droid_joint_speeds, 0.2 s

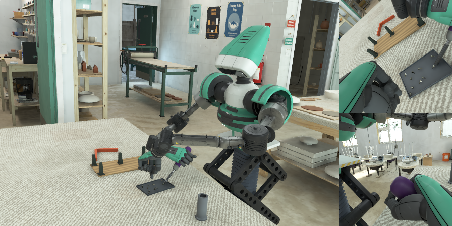R joints 42 28 -51 88 116 -91 -44, 307 -8 76, -76 18 -63, -7 93 36, 0, tips 35 62 104, 20 35 72, 5 36 69, -9 32 63, -22 31 60. L joints 81 35 -79 74 105 -61 -51, 576 85 94, 0 1 -100, -16 99 1, 0, tips 21 -44 81, 17 -48 124, 6 -43 74, -10 -40 66, -22 -39 60. Torso joints 228. Base. Camera 1114 1171 686, -47 -84 -25, -88 48 5

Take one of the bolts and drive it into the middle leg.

[0.04, -0.04, 0.00, -0.06, 0.01, -0.02, 0.01, 1.00, 0.000, 0.000, 0.000, 0.000, 0.000, 0.000, 0.000, 0.000, 0.000, 0.000, 0.000, 0.000, 0.000, 0.000, 0.000, 0.00, 0.00, 0.00, 0.00, 0.00, 0.00, 0.00, 1.00, 0.000, 0.000, 0.000, 0.000, 0.000, 0.000, 0.000, 0.000, 0.000, 0.000, 0.000, 0.000, 0.000, 0.000, 0.000, 0.000, 0.000, 0.000, 0.00]
